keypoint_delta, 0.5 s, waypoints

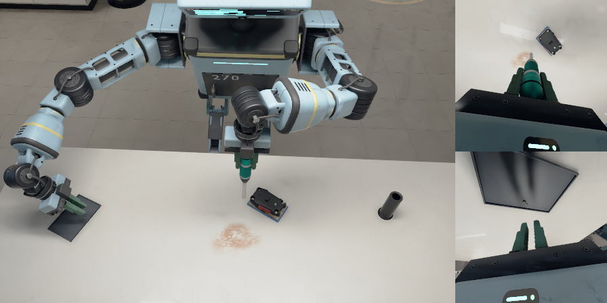R -465 1010 594, 52 85 1, -4 1 100, 13. L 45 788 600, 0 100 -1, 100 0 -6, 32. Base. Camera 1073, 0 78 63, 100 0 0

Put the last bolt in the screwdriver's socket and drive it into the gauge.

R495499498497502500499501500 L499499500471500502534500499 B500500500
